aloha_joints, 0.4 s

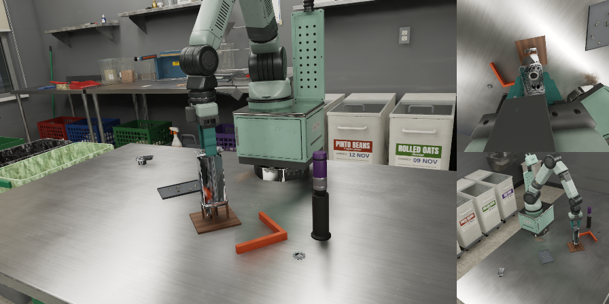R joints -15 28 -17 121 15 33 29, 402 -28 208, -1 0 -100, -68 -74 0, 42. Camera 1164 505 480, -81 -50 -29, -50 86 -9
[-0.254, 0.494, -0.301, 2.112, 0.260, 0.576, 0.508, 0.45]

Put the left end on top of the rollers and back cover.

[-0.253, 0.500, -0.299, 2.109, 0.262, 0.572, 0.506, 0.34]
